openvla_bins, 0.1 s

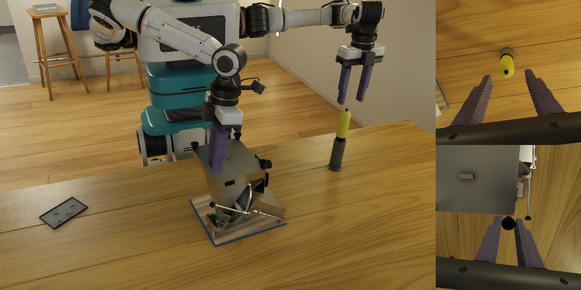R -7 45 898, -13 86 49, 31 51 -81, 23. L 414 -146 1146, 0 84 54, 95 -17 27, 58. Base. Camera 753, 0 -85 -53

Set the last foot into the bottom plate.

128 129 129 128 128 128 41 128 128 128 128 128 128 116 128 128 128
